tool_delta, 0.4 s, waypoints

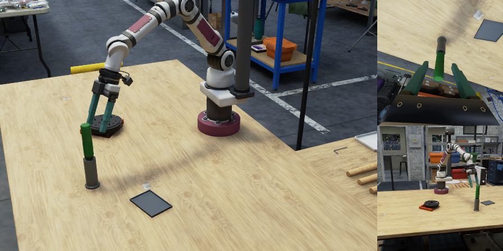R -289 638 1270, -30 92 -26, 70 2 -71, 60. Camera 1605, 0 45 89, 100 1 0

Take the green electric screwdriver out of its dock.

R494503501498497502500
